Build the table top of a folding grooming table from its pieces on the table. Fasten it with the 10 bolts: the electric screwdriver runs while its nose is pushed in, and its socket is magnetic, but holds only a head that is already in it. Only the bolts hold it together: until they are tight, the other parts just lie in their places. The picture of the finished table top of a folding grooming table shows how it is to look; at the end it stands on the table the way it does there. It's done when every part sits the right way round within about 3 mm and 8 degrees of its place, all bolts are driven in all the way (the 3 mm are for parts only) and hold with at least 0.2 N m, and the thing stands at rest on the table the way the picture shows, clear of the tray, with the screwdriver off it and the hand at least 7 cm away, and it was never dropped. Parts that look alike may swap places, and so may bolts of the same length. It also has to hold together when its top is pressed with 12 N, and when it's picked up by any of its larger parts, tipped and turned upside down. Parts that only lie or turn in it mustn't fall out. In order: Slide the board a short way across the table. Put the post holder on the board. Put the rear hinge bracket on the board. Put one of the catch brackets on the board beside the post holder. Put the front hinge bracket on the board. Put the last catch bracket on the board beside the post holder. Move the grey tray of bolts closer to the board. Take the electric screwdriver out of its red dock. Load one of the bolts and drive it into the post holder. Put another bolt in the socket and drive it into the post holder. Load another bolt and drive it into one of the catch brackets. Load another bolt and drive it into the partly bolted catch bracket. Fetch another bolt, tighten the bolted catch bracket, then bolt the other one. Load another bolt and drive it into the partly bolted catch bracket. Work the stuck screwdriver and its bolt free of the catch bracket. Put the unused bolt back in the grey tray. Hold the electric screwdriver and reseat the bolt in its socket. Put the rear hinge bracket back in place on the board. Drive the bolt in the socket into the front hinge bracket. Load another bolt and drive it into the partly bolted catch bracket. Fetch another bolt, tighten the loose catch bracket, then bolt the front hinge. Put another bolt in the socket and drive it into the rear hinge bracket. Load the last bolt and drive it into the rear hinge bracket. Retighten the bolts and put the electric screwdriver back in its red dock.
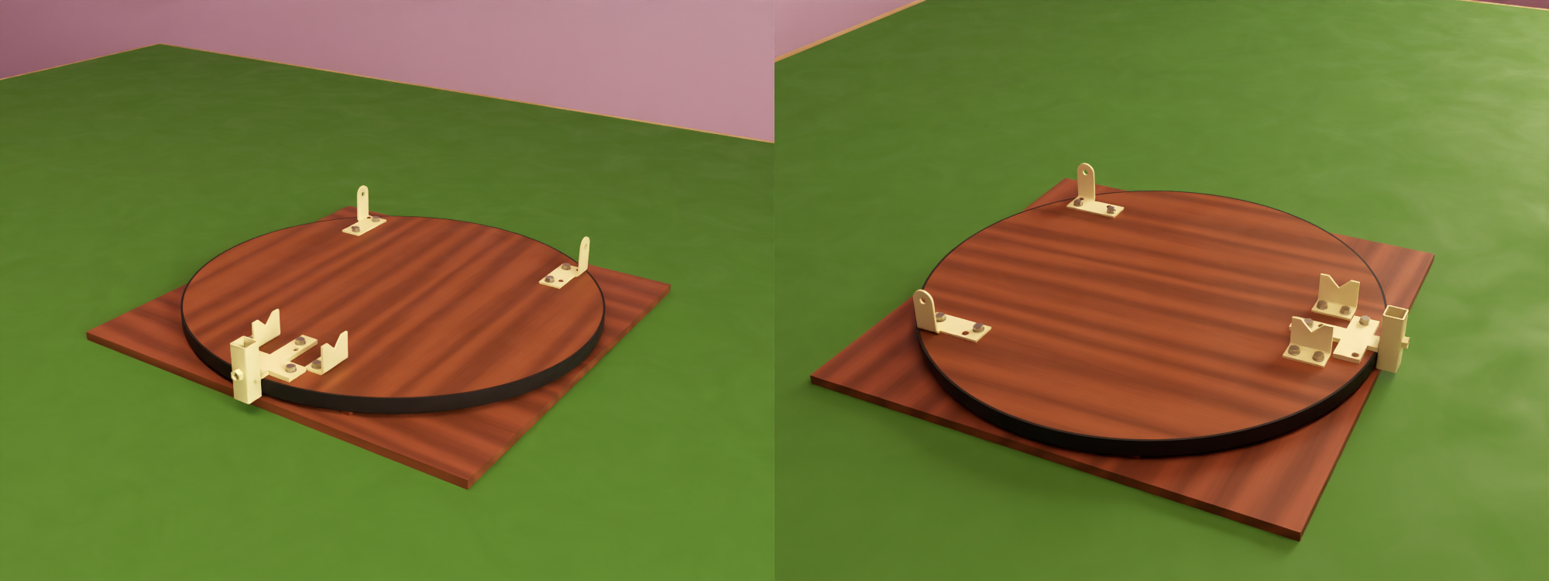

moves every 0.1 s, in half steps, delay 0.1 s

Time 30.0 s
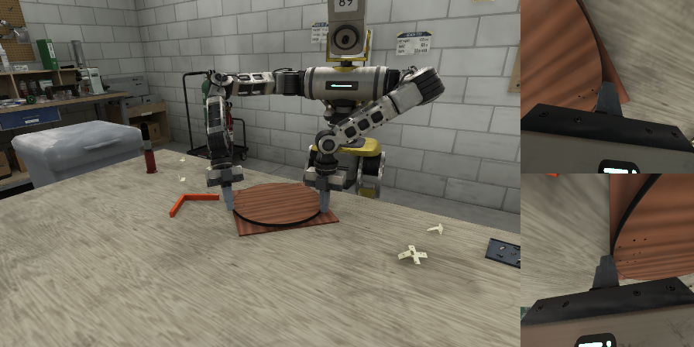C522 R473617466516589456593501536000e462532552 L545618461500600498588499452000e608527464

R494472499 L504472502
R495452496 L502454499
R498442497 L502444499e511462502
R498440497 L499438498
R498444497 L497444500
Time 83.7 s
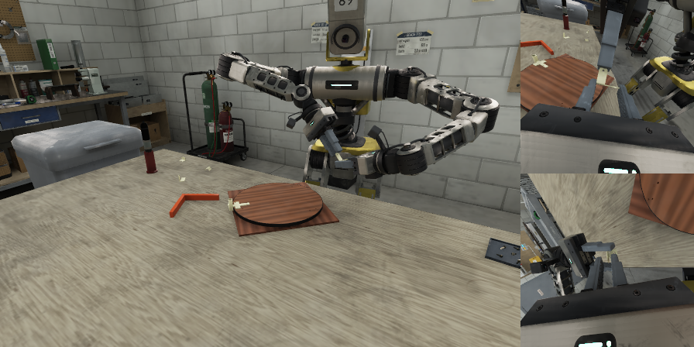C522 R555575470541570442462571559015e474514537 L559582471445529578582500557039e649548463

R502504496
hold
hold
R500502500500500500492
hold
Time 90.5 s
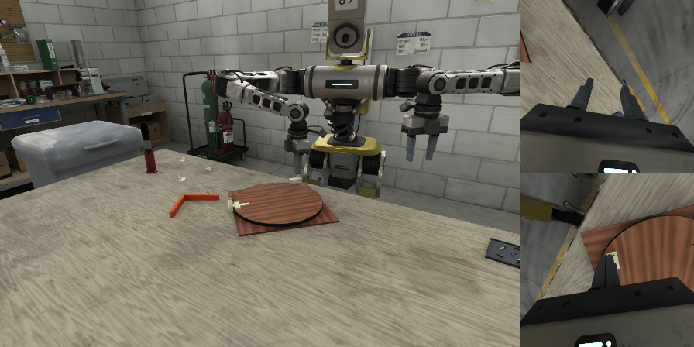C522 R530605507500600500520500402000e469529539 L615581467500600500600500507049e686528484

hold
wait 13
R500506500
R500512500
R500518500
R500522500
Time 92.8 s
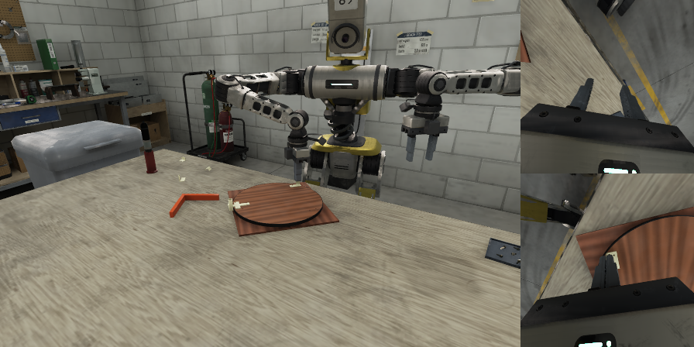C522 R530611507500600500520500402000e469533538 L615581467500600500600500507049e686528484

R500506500
R498508501
hold
hold
hold
hold
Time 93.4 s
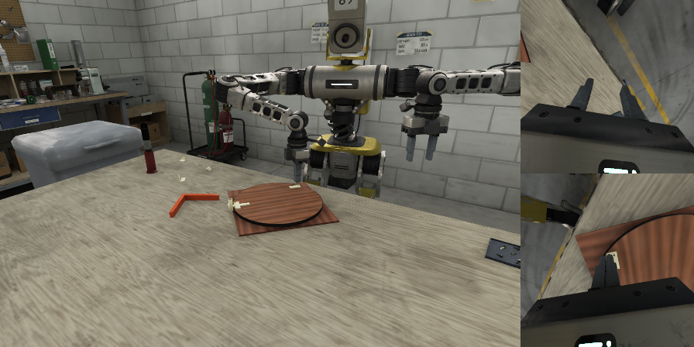C522 R530612507500600500519500402000e469533538 L615581467500600500600500507049e686528484

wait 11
R500506500500500500514
R500504500500500500506
R502502499
hold
R500500500500500500507
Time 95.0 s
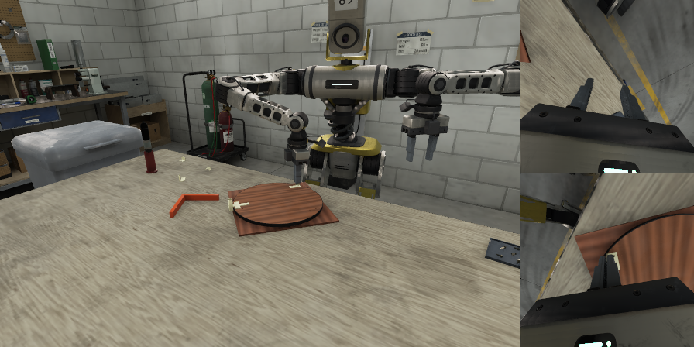C522 R530613507500600500519500402002e469534538 L615581467500600500600500507049e686528484

hold
hold
R500498500
hold
hold
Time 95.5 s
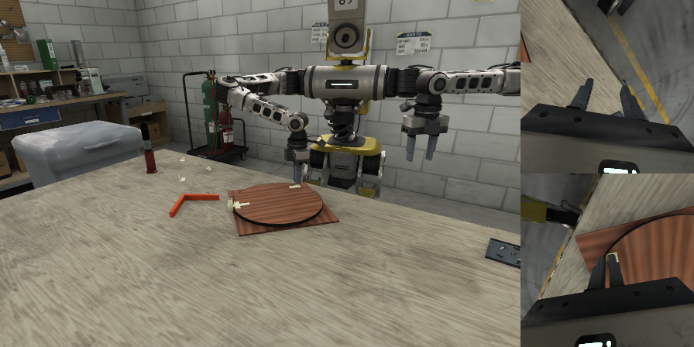C522 R530613507500600500519500402008e469534538 L615581467500600500600500507049e686528484

R500496500
R500486500
R500472500
R500458500
R500448500
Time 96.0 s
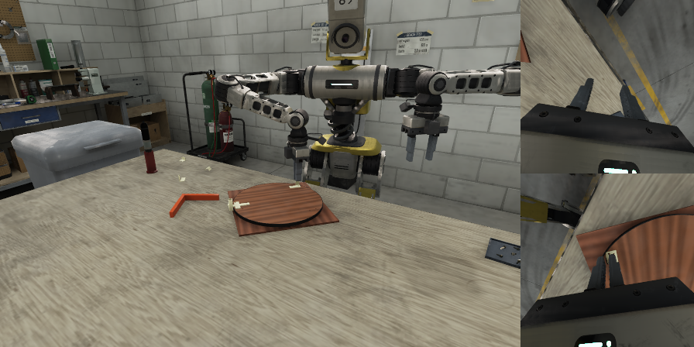C522 R530610507500600500519500402008e469532539 L615581467500600500600500507049e686528484

R499452498
R499466498
R500482500
hold
hold
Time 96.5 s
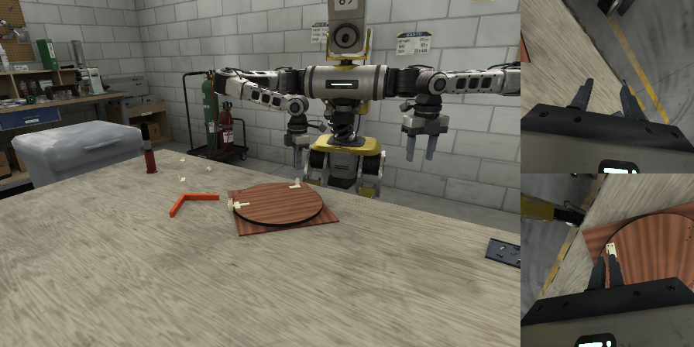C522 R530599507500600500519500402008e468527540 L615581467500600500600500507049e686528484

hold
hold
hold
R500500500
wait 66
B500500499
R497500502 L494500499 B500500491
R490500510500504500500 L484500495500504500500 B500500475
R480500520500510500500 L466500490500510500500 B500500458
R473500527500512500500 L453500490500512500500 B500500444
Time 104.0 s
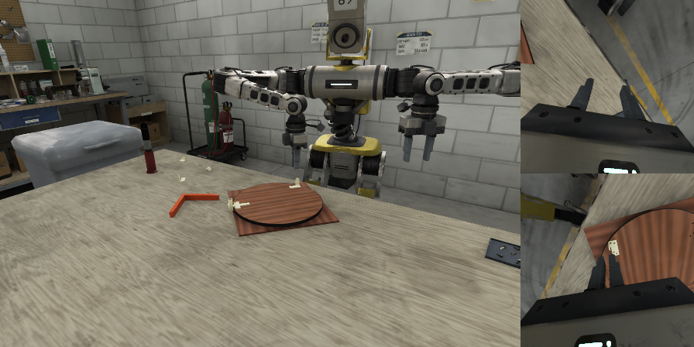C522 R527599510500600500515500401008e467527545 L610581466499600500600501503049e681528479

R476500528500512500500 L451500494500512500500 B500500436
R482500523500510500500 L462498498500510500500 B500500433
R491500514500506500500 L478500501500506500500 B500500436
R498500504 L496500501 B500500443
R504500492500496500500 L513500498500498500500 B500500455
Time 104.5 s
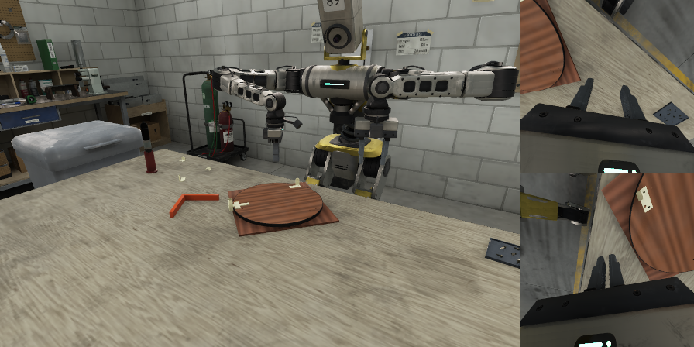C522 R511599532500600500483500402008e462527582 L576581463500600500596500471049e648526455

R510500480500492500500e506492474 L529500496500492500500 B500500472
R516500468500488500500 L544500493498488501500 B500500489
R517500463500488500500 L550500493500486503500
R515500469500490500500 L542500497501488502500
R508500484500492500500 L526500498
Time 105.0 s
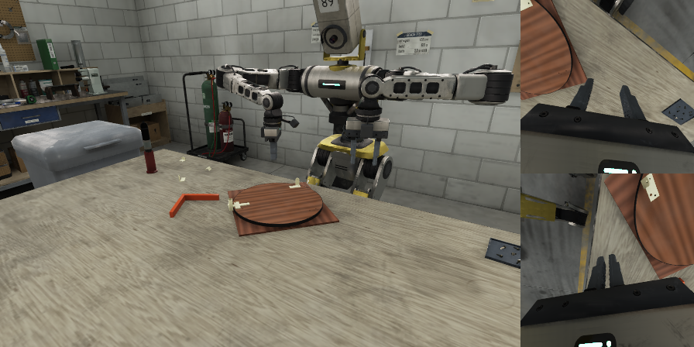C522 R511599533500600500481500402008e465526586 L574581463499600500595501470049e646528453

R502500493
L503500500
R502500499
hold
hold
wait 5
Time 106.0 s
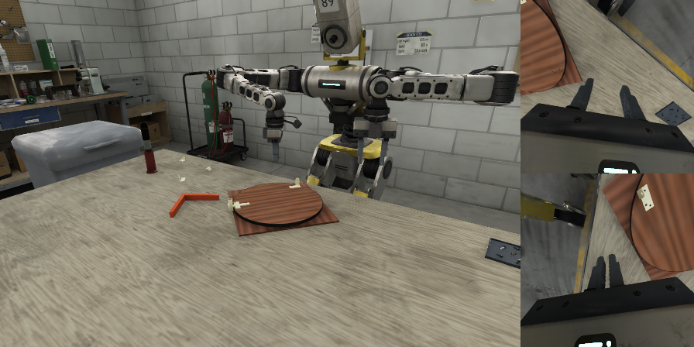C522 R512599530500600500484500401008e466526583 L578581463499600500596501472049e650529455

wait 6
R500500500500500500503
R491500504
R480502510500500500504
R461506521499500498500
R444508528500502497506
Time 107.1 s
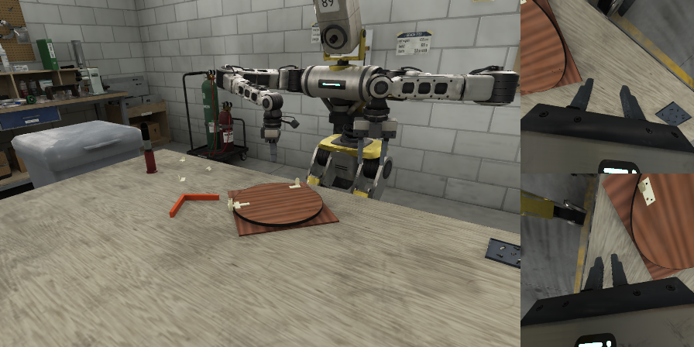C522 R509599532500600500484500401015e465526585 L578581463499600500596501472049e650529455

R431508538500502497500
R425508543500502497505
R420508543499502496500
R417508543499502496506
R417508543e511502573
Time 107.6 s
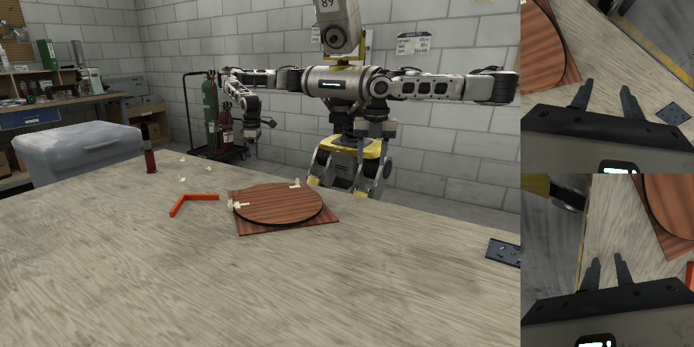C522 R489602542504600499482500402033e464529607 L578581463499600500596501472049e650529455

R419508545499502498505 Le500500500
R420508543
R421510545500502497500
R421514545500502497500
R420508543500502497500
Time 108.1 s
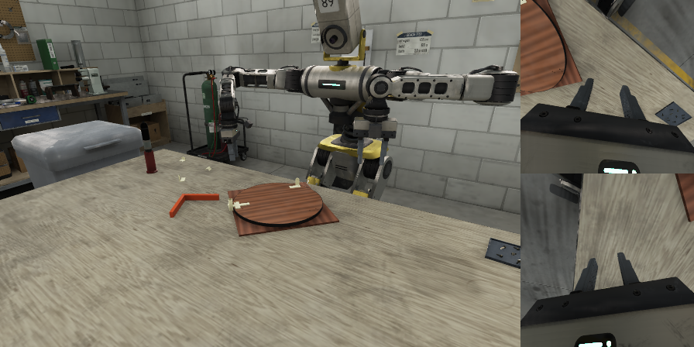C522 R468604554507600498481500402037e467530623 L578581463499600500596501472049e650529455

R419510545500502497500
R419510545500502497505
R423508541499502498500
R433506537499502498497
R448506528
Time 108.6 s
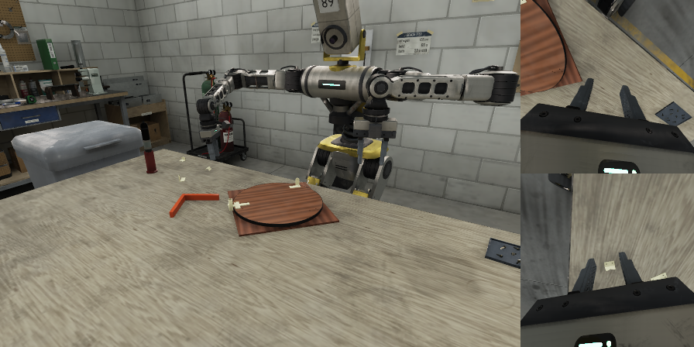C522 R447607566509600498479500402041e470532630 L578581463499600500596501472049e650529455

R466504518
R483502510500500500500
hold
hold
hold
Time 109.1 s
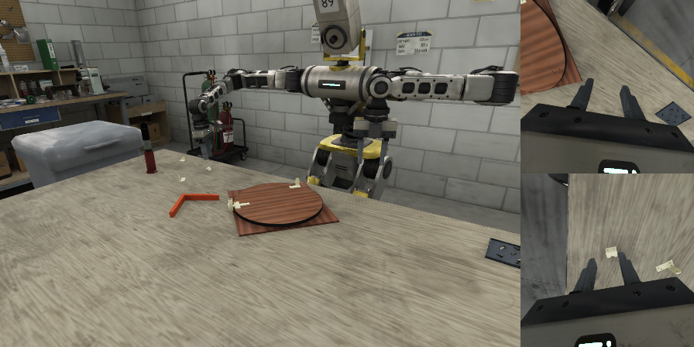C522 R440607569510599497479500402039e470532631 L578581463499600500596501472049e650529455

hold
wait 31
R499504498
R499512496500502500500
R501524492500504500500
R500536490500504500500
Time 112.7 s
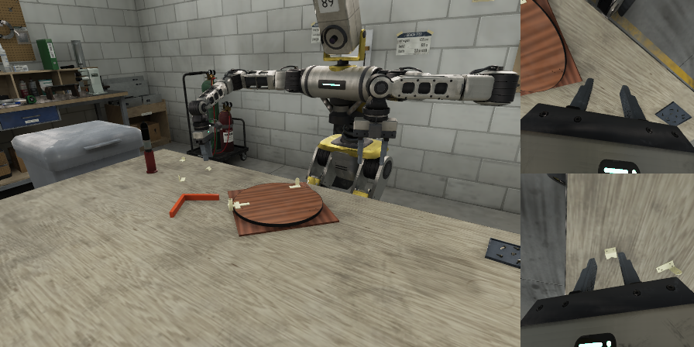C522 R440609569510599497478500402039e470533630 L578581463499600500596501472049e650529455

R501540492498504501500
R501540494498504501500
R502534496498502501503
R502524496
R502514499500500500496
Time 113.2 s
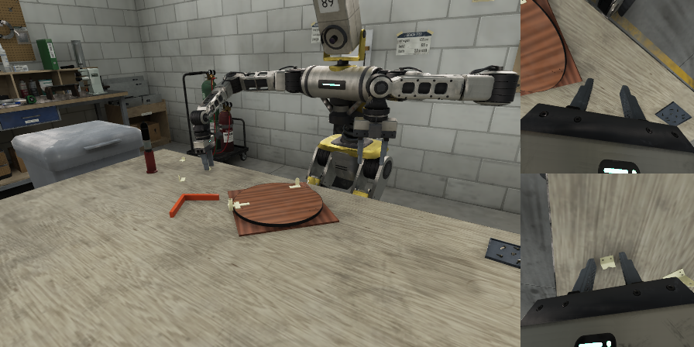C522 R441619567509599496475499403042e468535627 L578581463499600500596501472049e650529455

hold
hold
R500500500500500500485
hold
R500500500500500500490
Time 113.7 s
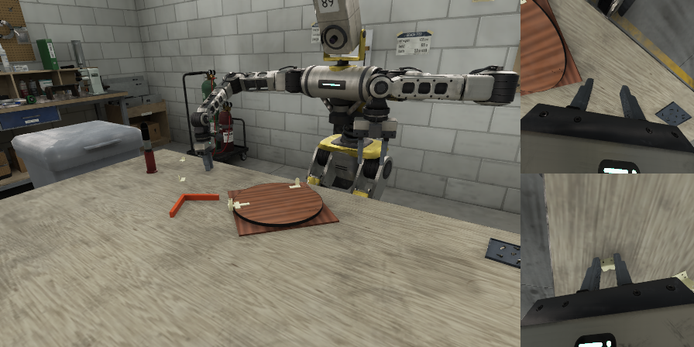C522 R441620567509599496475499403024e468536626 L578581463499600500596501472049e650529455

R500500500500500500490
R500500500500500500490
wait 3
R500496500
R498488501
R498478501
R500464500
